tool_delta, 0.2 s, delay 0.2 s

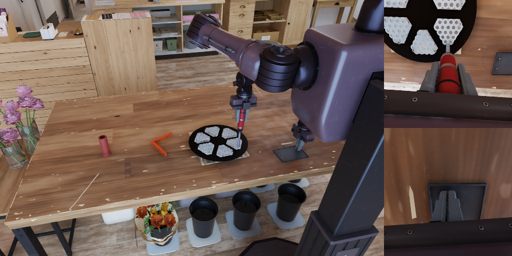R 538 864 1048, 0 100 0, 35 0 -94, 2. L 224 678 1033, 0 100 0, 98 0 20, 29. Base. Camera 1644, -1 58 82, 100 1 0

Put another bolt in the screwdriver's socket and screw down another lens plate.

R500500500500500500498 L501498501501500500471 B500500500
